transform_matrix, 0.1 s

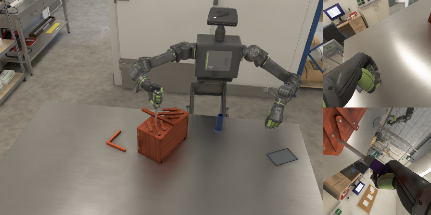R 671 -350 1136, 96 14 -24, -18 97 -18, 0, tips 35 62 103, 20 35 71, 6 35 70, -9 31 65, -21 38 55. L 502 261 902, -5 -29 -96, -99 17 0, 0, tips 18 -36 106, 19 -58 108, 7 -44 74, -10 -41 66, -21 -39 60. Base. Camera 1958 -255 2090, -80 -4 -60, -7 100 1
right matrix: -0.207 -0.185 0.961 0.671 -0.215 0.966 0.140 -0.350 -0.954 -0.178 -0.239 1.136; gripper: 0.000; thumb: 0.035 0.062 0.103; index: 0.020 0.035 0.071; middle: 0.006 0.035 0.070; ring: -0.009 0.031 0.065; little: -0.021 0.038 0.055
left matrix: -0.163 -0.985 -0.052 0.502 -0.942 0.171 -0.288 0.261 0.292 0.002 -0.956 0.902; gripper: 0.000; thumb: 0.018 -0.036 0.106; index: 0.019 -0.058 0.108; middle: 0.007 -0.044 0.074; ring: -0.010 -0.041 0.066; little: -0.021 -0.039 0.060
base: 0.000 0.000 0.000

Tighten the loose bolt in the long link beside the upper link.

right matrix: -0.212 -0.189 0.959 0.670 -0.216 0.966 0.142 -0.350 -0.953 -0.177 -0.245 1.134; thumb: 0.034 0.064 0.103; index: 0.022 0.046 0.056; middle: 0.005 0.043 0.058; ring: -0.010 0.042 0.052
left matrix: -0.163 -0.985 -0.052 0.503 -0.942 0.171 -0.288 0.261 0.293 0.002 -0.956 0.902; middle: 0.007 -0.043 0.073
